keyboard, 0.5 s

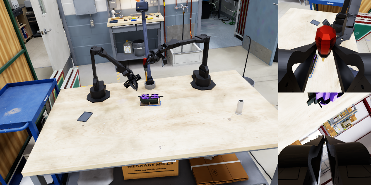R -101 858 1456, 29 30 -91, 86 -49 11, 2. L -7 683 1544, -81 57 -13, -15 0 99, 30. Camera 1003, -5 52 85, 100 9 0

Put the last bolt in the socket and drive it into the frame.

R> d53 r3 w88 k16 q26 j19 x2 L> x10
